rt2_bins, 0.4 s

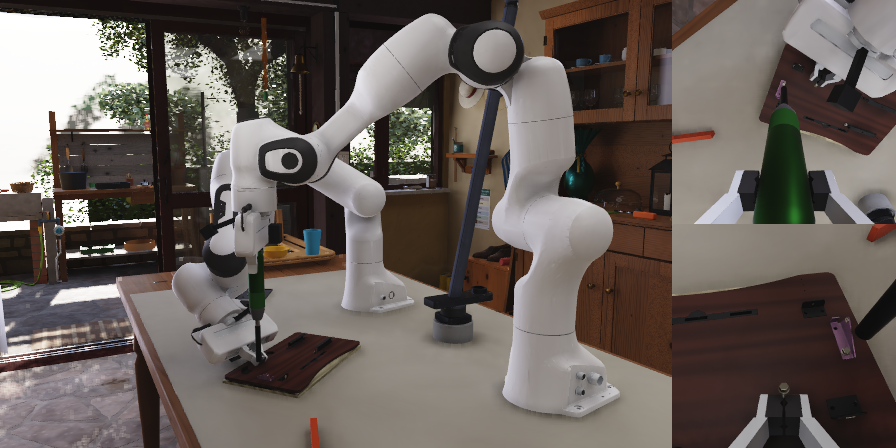R 508 -10 30, -42 72 -55, 86 50 1, 2. L 529 59 252, 0 -1 -100, -49 -87 0, 33. Camera 863 1145 487, -42 -90 -14, -90 43 -1

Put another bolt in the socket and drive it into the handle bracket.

0 131 125 145 130 129 126 254 152 118 180 128 128 128 255
